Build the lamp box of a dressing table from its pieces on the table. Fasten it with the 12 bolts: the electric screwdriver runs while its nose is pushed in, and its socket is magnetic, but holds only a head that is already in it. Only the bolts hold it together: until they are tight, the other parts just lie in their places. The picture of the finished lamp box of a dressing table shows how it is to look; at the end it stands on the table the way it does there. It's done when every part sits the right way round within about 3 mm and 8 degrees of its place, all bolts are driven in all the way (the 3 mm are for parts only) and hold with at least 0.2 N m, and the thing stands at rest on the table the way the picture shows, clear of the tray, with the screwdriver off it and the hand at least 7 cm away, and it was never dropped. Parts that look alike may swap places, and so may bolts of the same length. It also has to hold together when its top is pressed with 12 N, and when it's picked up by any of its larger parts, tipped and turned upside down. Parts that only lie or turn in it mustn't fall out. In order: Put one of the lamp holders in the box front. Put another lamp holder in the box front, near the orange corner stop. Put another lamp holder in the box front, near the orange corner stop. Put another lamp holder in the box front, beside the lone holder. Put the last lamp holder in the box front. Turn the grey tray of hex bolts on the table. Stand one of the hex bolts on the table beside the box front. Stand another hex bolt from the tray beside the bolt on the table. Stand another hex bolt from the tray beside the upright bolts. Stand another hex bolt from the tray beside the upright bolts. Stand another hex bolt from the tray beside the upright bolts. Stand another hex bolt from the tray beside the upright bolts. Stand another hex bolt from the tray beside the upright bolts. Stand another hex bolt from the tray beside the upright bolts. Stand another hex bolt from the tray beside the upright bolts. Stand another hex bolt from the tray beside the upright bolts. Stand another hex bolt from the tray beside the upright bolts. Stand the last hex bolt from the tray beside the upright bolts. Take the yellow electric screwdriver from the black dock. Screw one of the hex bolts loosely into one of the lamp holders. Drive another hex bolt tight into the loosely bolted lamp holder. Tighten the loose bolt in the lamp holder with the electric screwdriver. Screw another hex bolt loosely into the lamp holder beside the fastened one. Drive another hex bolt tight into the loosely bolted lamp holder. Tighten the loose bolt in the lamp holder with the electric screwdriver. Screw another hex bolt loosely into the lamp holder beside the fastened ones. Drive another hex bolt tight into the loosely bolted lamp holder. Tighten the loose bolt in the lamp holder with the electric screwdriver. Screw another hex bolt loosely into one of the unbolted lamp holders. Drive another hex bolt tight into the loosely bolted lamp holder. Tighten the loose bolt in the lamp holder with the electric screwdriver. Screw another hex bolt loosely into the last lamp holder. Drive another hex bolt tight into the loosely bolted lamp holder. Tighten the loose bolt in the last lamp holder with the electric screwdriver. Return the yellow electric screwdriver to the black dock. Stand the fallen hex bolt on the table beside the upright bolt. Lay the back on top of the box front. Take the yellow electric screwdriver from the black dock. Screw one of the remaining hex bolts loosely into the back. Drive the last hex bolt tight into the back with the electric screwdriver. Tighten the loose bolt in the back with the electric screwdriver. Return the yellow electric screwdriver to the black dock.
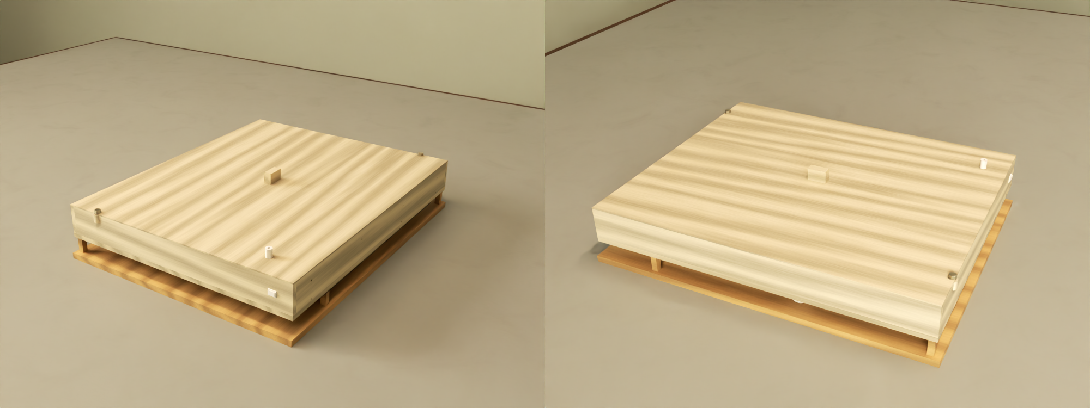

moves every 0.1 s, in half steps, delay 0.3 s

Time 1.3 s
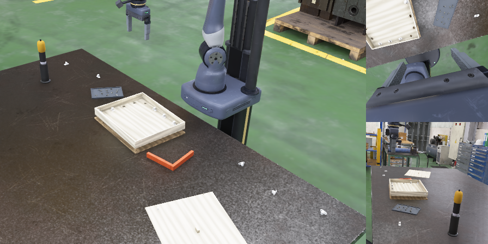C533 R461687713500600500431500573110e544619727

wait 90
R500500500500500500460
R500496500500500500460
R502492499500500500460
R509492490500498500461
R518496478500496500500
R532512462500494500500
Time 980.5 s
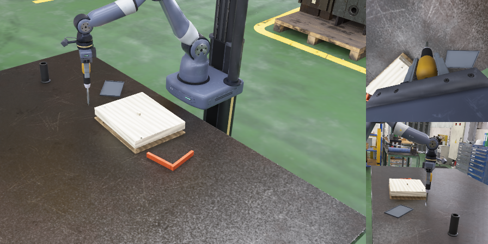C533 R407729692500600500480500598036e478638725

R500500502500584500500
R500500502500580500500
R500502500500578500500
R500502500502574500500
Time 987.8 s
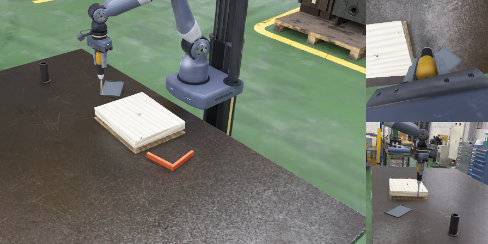C533 R423717694499600500426499567036e493628731

R556478507499562498500
R556478507500562500500
R556482507500560500500
R555482509500562500500
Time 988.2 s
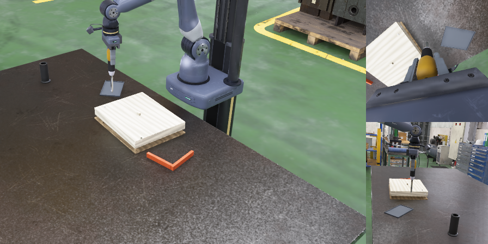C533 R435713696499600500465500594036e503624735

R555482509500564500500
R554484507500562498500
R551488508500560498500
R550492508500558500500
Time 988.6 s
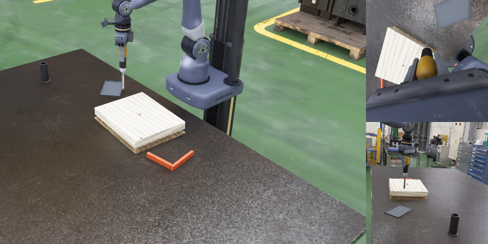C533 R448709697499600501511500599036e513621740

R537504507498542500500
R521514505498522500500
R506514501500508500500
R502508500
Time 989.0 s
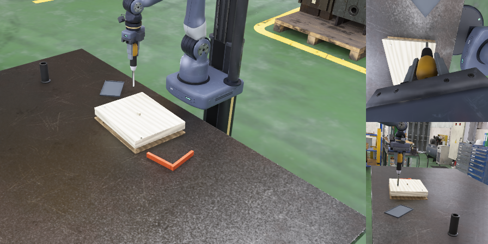C533 R459707699499600501552500585036e522620745

R500504500
hold
hold
hold
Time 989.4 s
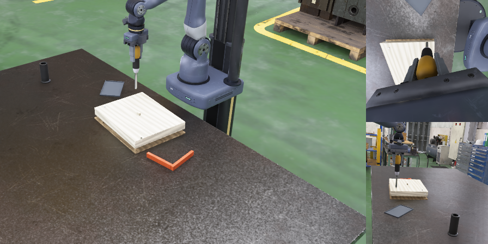C533 R460710699499600501557500582036e523619746

hold
hold
hold
hold
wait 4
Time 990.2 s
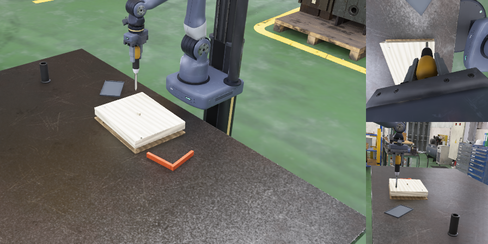C533 R460710699499600501557500582036e523619745

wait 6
R500502500
R500506498
R503508497
R503508495
R501506496
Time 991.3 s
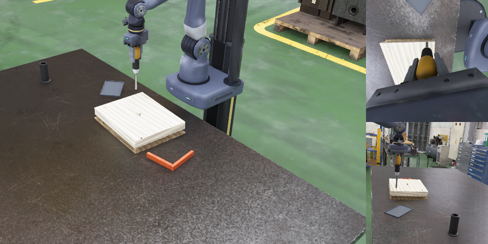C533 R460711699499600501557500582036e523619745

R498504500
R500504502
R500504502
hold
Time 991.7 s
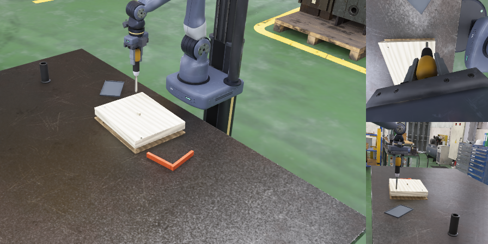C533 R461713698499600501557500582036e522620744

hold
hold
hold
hold
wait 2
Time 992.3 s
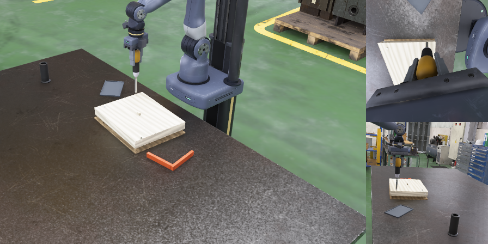C533 R461714698499600501557500582036e521620744

hold
hold
hold
hold
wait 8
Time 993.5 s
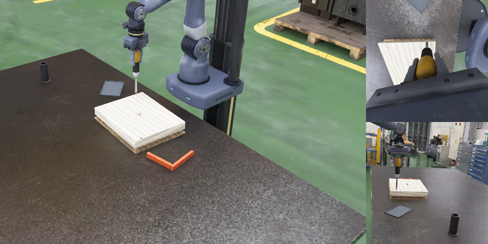C533 R461714698499600501557500582036e521620744

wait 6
R502504500
R502508500
hold
hold
hold
hold
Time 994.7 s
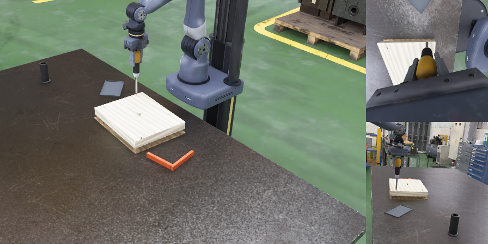C533 R461715698499600501557500582036e521620744

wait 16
R501498502
R504498501
hold
hold
hold
hold
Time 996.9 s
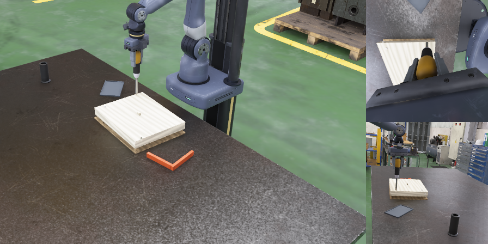C533 R461716698499600501557500582036e521620744

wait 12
R500498502
R501502502
R501506502
hold
R500502500
hold
R500504500
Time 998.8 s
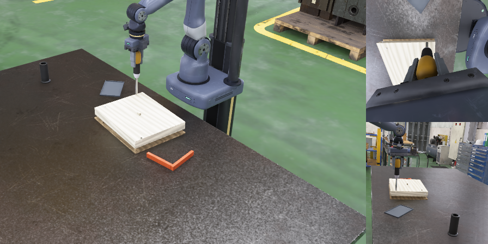C533 R461716698499600500557500582036e521620744

R500508500
R500510500
hold
R500508502
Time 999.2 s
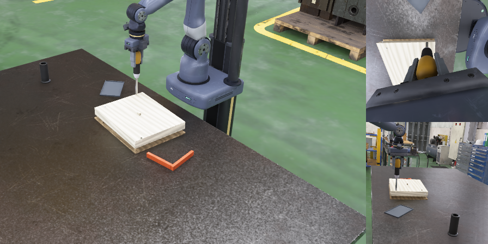C533 R461716698499600501557500582036e521620744

R500506502
hold
hold
hold
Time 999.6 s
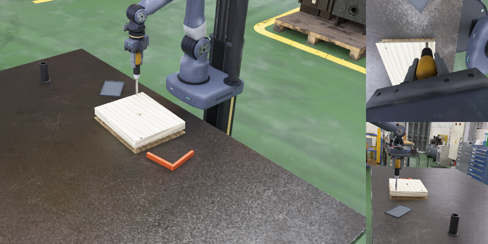C533 R461717698500600501557500582036e521620743

hold
hold
hold
hold
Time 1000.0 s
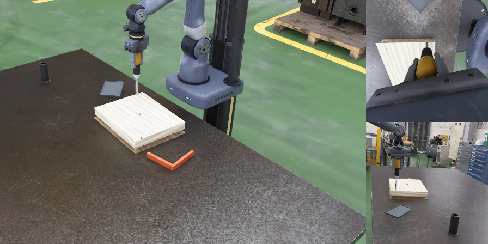C533 R461717698500600501557500582036e521620744

hold
hold
R500500500
R500498500
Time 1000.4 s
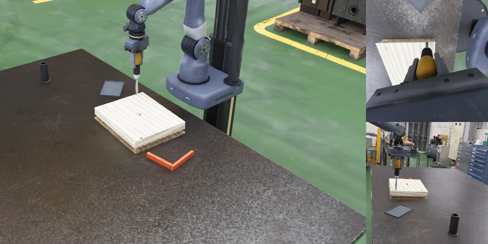C533 R461717698500600501557500582036e521620744

hold
hold
hold
hold
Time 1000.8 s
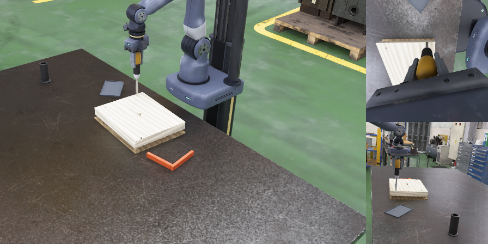C533 R461716698500600501557500582036e521620744

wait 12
R500502502
R500506502
R500510502
R500510500
R500508500
hold
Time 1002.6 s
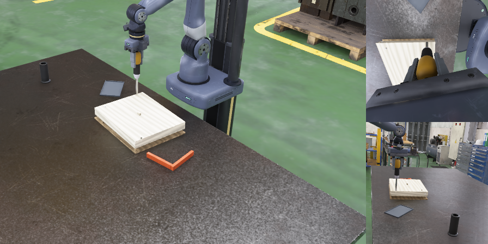C533 R461717698500600500557500582036e521620744

hold
hold
hold
hold
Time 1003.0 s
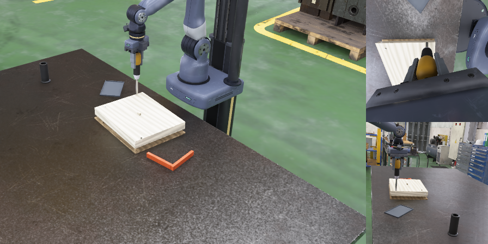C533 R461717698499600501557500582036e521620743

hold
hold
hold
hold
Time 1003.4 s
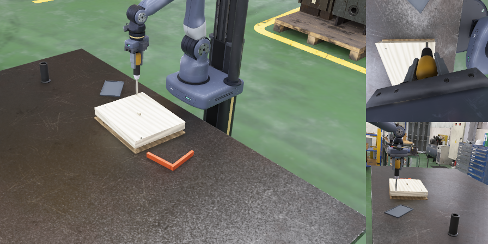C533 R461717698499600501557500582036e521620743

hold
R500506502500502500500
hold
hold
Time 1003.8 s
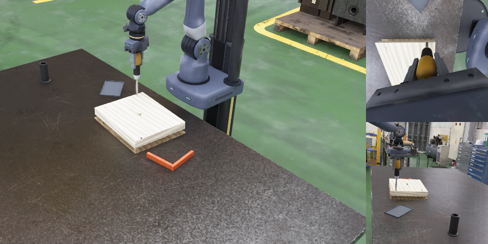C533 R461717698499600501557500582036e521620743

hold
hold
hold
hold
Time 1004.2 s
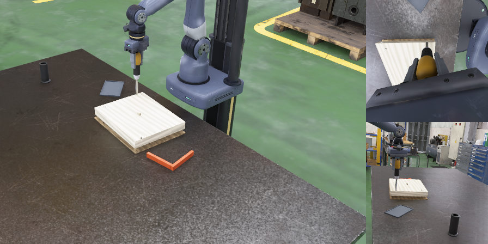C533 R461718698500600500557500582036e521620743

hold
hold
hold
hold
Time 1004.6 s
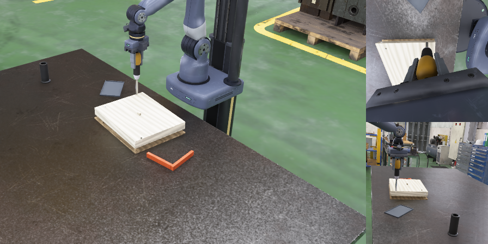C533 R461718698500600500557500582036e521620743

hold
hold
R500504500
R500500500
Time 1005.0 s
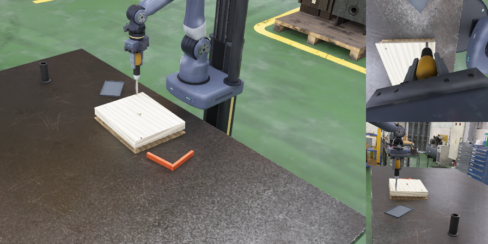C533 R461718698500600500557500582036e521620743

R500498500
R500498502
R500498502500498500500
R500498502500492500500
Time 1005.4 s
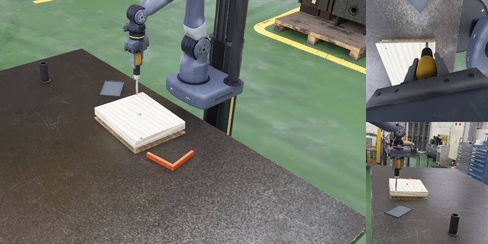C533 R461717698500600501557500582036e521620743

R500498500500490500500
R500496500
R500494500
R500492502
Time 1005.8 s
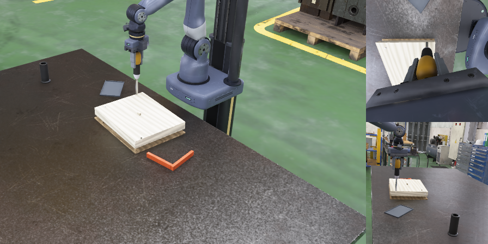C533 R461717698500600501555500583036e521620744

hold
hold
hold
hold
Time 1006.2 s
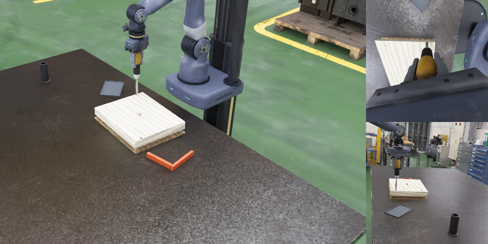C533 R461716698500600501553500585036e521620744

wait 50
R500496500
R500494500
R500488500
R500480500
R502472490500498500500
R505470470500494500500
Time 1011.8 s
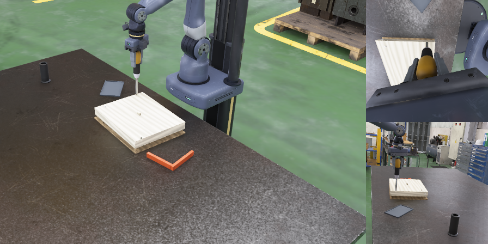C533 R461716698500600501553500585036e521620744

R507470446500490500500
R512476423500486500500
R514484407500484500500
R514490400498484500500
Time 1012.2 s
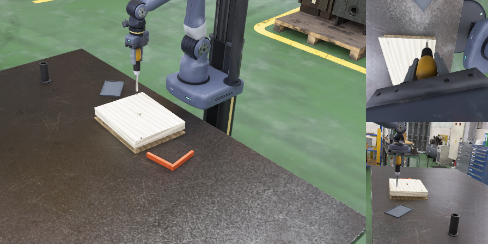C533 R462711694499600501551500586036e522620744

R514492400498484500500
R514492400498482500500
R514494398498482500500
R516496401498482500500
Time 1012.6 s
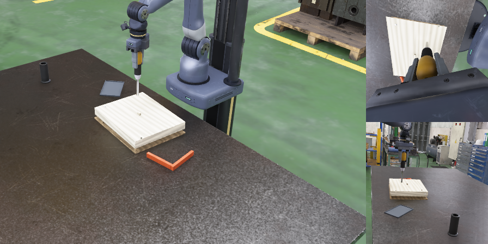C533 R464707675499600501541499591036e516621736

R516498399500482500500
R516498401500484500500
R514498400498484500500
R514498400498482500500
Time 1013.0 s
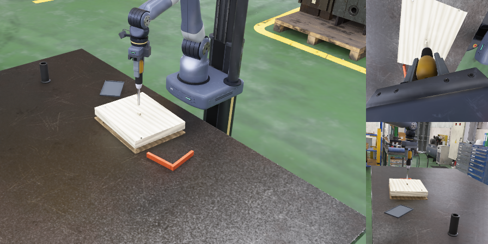C533 R468706653499600501529500596036e511625722

R514502400498482500500
R514506409498484500500
R511508418498486500500
R508512440500490502500
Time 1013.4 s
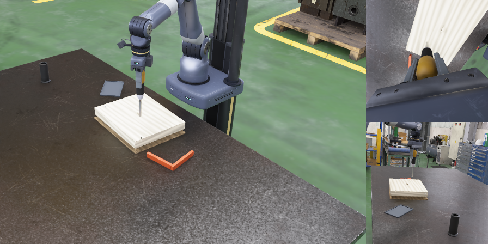C533 R471706630500600501516499599036e507633705

R505516462500492502500
R505518481
R501514494
R500508500
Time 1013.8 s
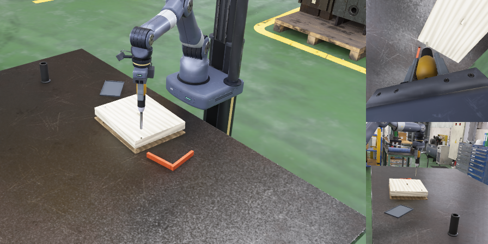C533 R473709612499600501506499600036e504644691

R500502502
hold
hold
hold
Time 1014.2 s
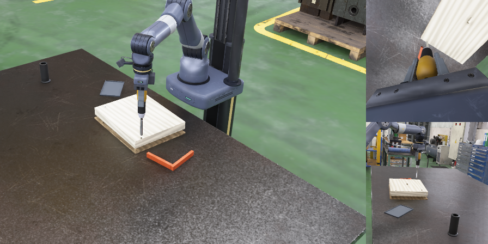C533 R474713609499600500504500600036e504646688

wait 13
R501498504
R499500504
R500502502
R500502502
R501502504
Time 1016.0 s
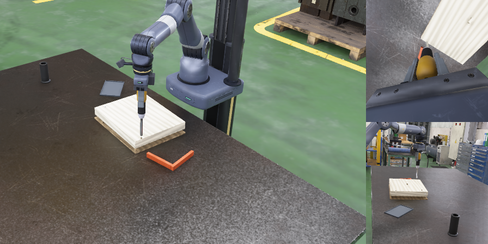C533 R474713609499600501504499600036e504646688

R501502504
R500502502
R500502502
R501502504
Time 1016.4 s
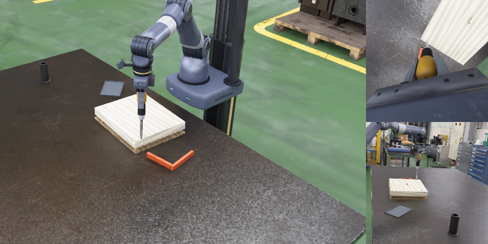C533 R474715609499600501504499600036e504647688

R501502504
R501506504
R499508504
R499508504
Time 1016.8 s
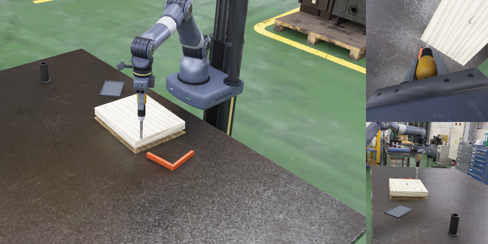C533 R473716609499600500504500600036e504647688

hold
hold
hold
hold
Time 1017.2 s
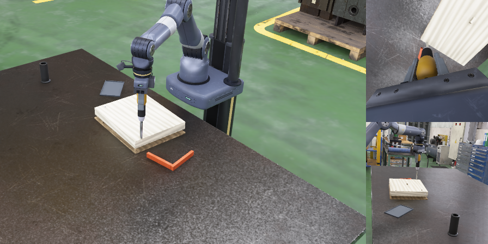C533 R473716609499600500504500600036e504647688

hold
hold
hold
hold
